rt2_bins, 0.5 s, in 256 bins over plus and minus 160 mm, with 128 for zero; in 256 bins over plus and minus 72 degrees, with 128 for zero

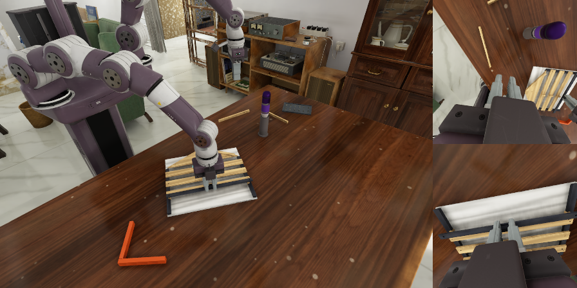R 574 -52 814, 0 0 -100, -72 -70 0, 17. L 446 370 1025, 2 0 -100, 65 -76 1, 15. Base. Camera 903 -468 1423, -45 64 -63, 84 54 -5

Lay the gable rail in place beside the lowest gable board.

0 127 128 121 128 128 128 255 128 128 128 128 128 128 215 128 128 128
